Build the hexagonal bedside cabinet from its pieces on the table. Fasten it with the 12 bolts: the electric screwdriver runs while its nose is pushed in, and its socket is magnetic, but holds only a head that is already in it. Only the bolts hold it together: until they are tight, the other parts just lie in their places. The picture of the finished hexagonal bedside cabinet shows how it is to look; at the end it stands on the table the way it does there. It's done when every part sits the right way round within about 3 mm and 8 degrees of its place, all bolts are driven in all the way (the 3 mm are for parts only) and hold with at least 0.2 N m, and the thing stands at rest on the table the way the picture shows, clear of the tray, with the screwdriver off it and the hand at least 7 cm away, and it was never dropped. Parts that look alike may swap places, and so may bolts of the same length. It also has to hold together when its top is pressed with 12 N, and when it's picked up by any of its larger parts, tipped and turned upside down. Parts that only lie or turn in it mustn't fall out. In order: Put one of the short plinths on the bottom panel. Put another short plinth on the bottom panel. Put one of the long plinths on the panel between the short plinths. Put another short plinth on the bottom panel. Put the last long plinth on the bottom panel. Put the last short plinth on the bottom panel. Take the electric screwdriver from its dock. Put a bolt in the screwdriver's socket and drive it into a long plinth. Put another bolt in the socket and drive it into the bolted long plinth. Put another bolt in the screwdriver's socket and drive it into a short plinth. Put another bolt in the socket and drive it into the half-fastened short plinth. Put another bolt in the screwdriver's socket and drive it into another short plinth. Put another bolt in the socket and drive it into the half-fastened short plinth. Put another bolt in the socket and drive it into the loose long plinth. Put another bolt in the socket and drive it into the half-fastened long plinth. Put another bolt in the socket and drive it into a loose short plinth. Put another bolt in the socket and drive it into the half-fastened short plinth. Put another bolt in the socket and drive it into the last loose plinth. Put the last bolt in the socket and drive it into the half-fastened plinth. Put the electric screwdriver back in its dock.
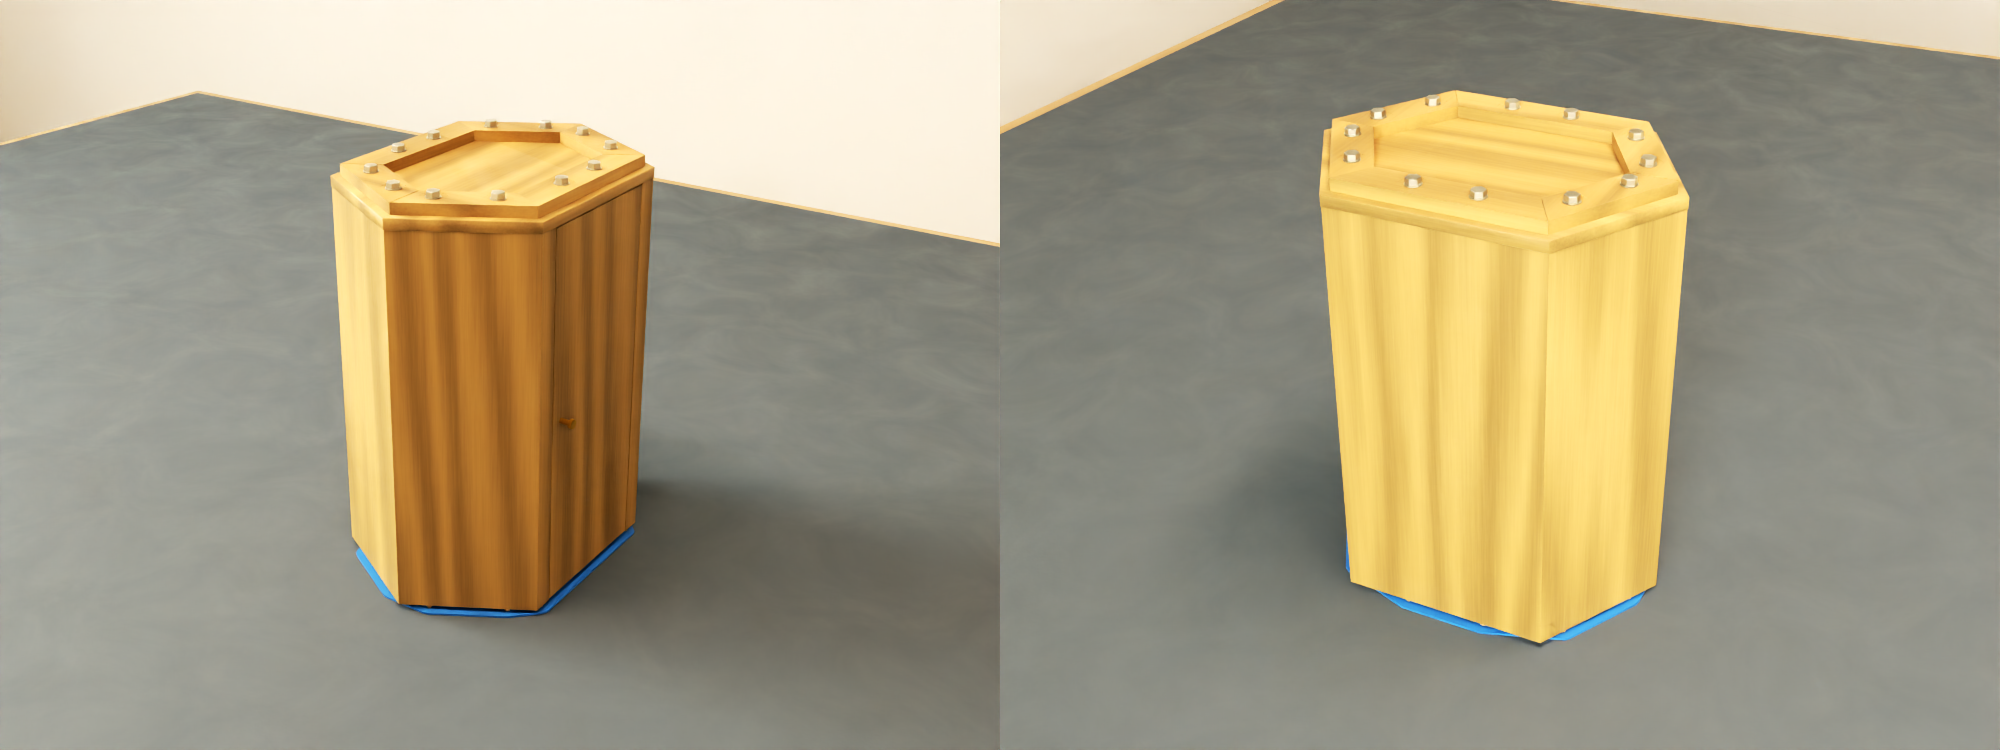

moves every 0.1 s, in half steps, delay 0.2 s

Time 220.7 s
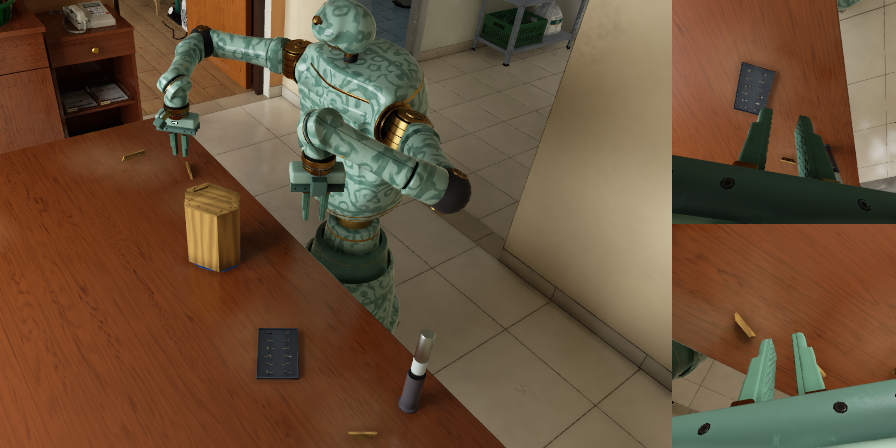C538 R409743630501600500401501510018e416684700 L507700509500600500599500513024e574671502

R468562575502464501500
R471562572502464501500
R473558566500466500500
R474552559500470500500
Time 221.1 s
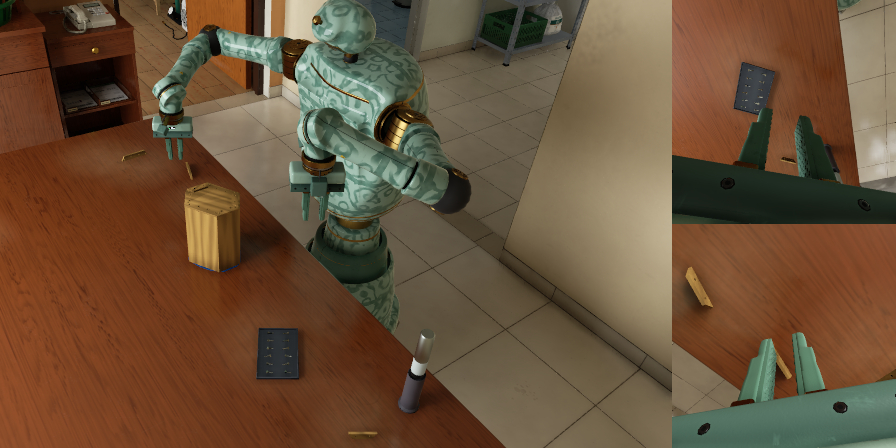C538 R401756645501600501401501484018e421688711 L507700509500600500599500513024e574671502

R480540546499478502500
R489526532499486502500
R496510517
hold
